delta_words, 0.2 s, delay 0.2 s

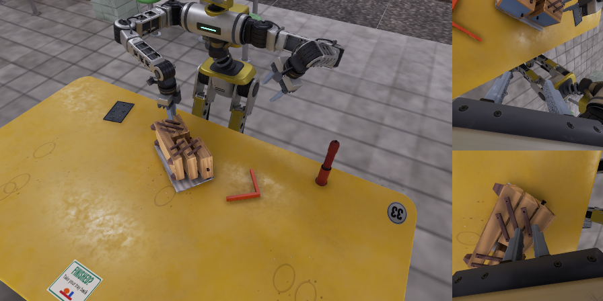R -220 827 974, 0 100 1, 31 -1 95, 18. L 154 649 898, -45 84 30, -39 -49 78, 60. Base. Camera 1008, 0 73 68, 100 0 0

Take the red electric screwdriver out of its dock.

R right 0 L right 71 down 20 near 35 tipnear 10 cw 10 tipright 5 B500500500
